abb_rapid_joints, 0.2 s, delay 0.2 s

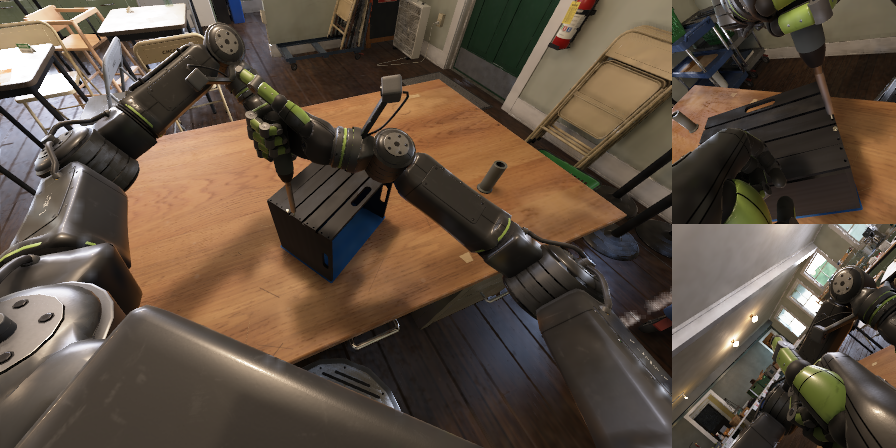R joints 63 2 -67 89 138 -31 17, 314 252 411, -81 57 10, 58 80 16, 0, tips 64 95 80, 22 35 62, 6 32 57, -11 29 54, -28 42 70. L joints 74 54 -59 75 113 -101 -60, 461 305 235, -21 4 -98, 0 100 4, 2, tips 17 -34 106, 18 -60 108, 6 -43 74, -10 -40 66, -21 -39 60. Torso joints 409. Base. Camera 93 28 609, 56 20 -81, 35 -94 0
T_ROB_R: MoveAbsJ [63.4,1.6,-66.6,89.2,138.0,-30.9,17.0], vmax, fine, tool0;
T_ROB_R: g_MoveTo 0.0;
T_ROB_R: Set_thumb [64.4,95.0,80.0];
T_ROB_R: Set_index [21.7,34.8,62.4];
T_ROB_R: Set_middle [5.5,32.1,57.3];
T_ROB_R: Set_ring [-11.2,29.1,53.6];
T_ROB_R: Set_little [-28.3,42.2,69.7];
T_ROB_L: MoveAbsJ [73.6,53.9,-58.7,75.4,113.0,-101.1,-60.0], vmax, fine, tool0;
T_ROB_L: g_MoveTo 2.3;
T_ROB_L: Set_thumb [17.4,-34.3,105.8];
T_ROB_L: Set_index [18.0,-59.9,108.2];
T_ROB_L: Set_middle [6.4,-43.2,74.0];
T_ROB_L: Set_ring [-9.7,-40.0,65.9];
T_ROB_L: Set_little [-21.3,-39.2,59.8];
Set_torso [409.1];
Set_base [0.0,0.0,0.0];

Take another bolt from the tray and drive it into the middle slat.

T_ROB_R: MoveAbsJ [63.6,1.1,-66.7,88.6,137.8,-31.1,16.8], vmax, fine, tool0;
T_ROB_R: Set_thumb [63.9,95.2,80.0];
T_ROB_R: Set_index [21.7,35.7,61.7];
T_ROB_R: Set_middle [5.4,35.3,56.1];
T_ROB_R: Set_ring [-11.5,31.8,51.0];
T_ROB_R: Set_little [-28.3,42.2,68.5];
T_ROB_L: MoveAbsJ [73.6,53.9,-58.7,75.4,113.0,-101.2,-60.1], vmax, fine, tool0;
T_ROB_L: g_MoveTo 2.6;
T_ROB_L: Set_index [17.6,-60.0,108.1];
T_ROB_L: Set_middle [6.4,-43.3,74.3];
T_ROB_L: Set_ring [-9.7,-40.0,65.7];
T_ROB_L: Set_little [-21.2,-39.2,59.9];
Set_base [0.1,-0.1,0.0];
